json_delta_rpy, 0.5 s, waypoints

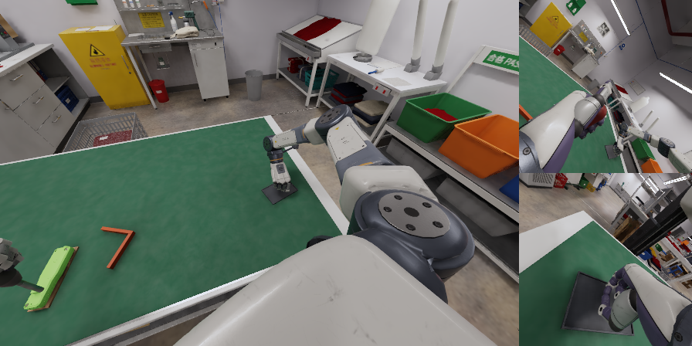R 424 -441 13, -8 5 -100, -93 36 9, 0, tips 18 40 105, 19 53 107, 7 45 63, -10 43 56, -22 41 51. L 451 218 370, -17 -98 0, -98 17 0, 0, tips 67 -95 78, 21 -43 85, 5 -39 80, -11 -36 75, -30 -51 80. Base. Head -39 48. Camera 112 -49 675, 52 -42 -75, -63 -78 0

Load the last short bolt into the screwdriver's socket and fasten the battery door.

{"right": {"position": {"x": -0.5, "y": -0.5, "z": 15.0}, "thumb": {"thumb_x": 0.2, "thumb_y": 5.2, "thumb_z": -2.6}, "index": {"index_x": 1.0, "index_y": -5.4, "index_z": -2.6}, "middle": {"middle_x": 0.0, "middle_y": 0.0, "middle_z": -0.1}, "ring": {"ring_x": -0.1, "ring_y": 0.3, "ring_z": -0.2}, "little": {"little_x": 0.4, "little_y": 0.0, "little_z": 0.0}}, "left": {"position": {"x": -0.3, "y": 0.0, "z": 0.4}, "rotation": {"roll": 0.3, "pitch": -0.1, "yaw": 0.0}, "thumb": {"thumb_x": -2.8, "thumb_y": -0.6, "thumb_z": 1.4}, "index": {"index_x": 0.2, "index_y": 0.4, "index_z": -6.5}, "middle": {"middle_x": 0.5, "middle_y": -1.1, "middle_z": -5.1}, "ring": {"ring_x": 0.0, "ring_y": -0.3, "ring_z": -3.4}, "little": {"little_x": 0.2, "little_y": 0.2, "little_z": -0.7}}}
